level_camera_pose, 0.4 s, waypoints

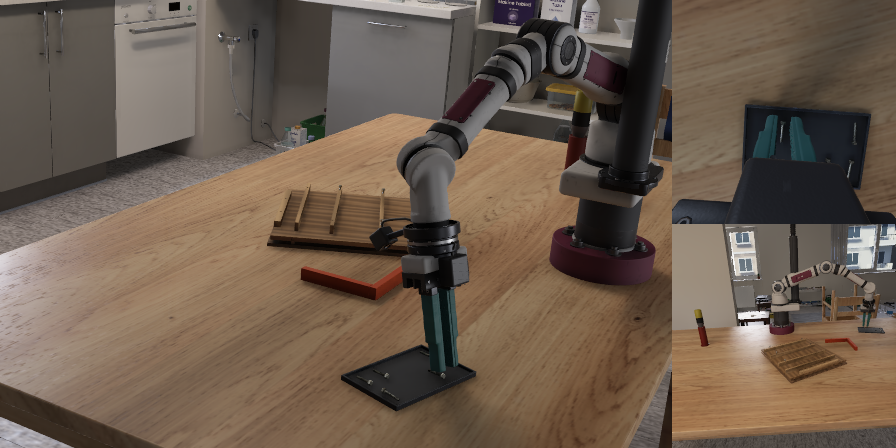R 169 536 1068, 17 97 -19, -74 0 -67, 13. Camera 567, 2 32 95, 100 -6 0
R542634517517597481426500433013

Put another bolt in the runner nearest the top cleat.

R542638517517597481426500433013
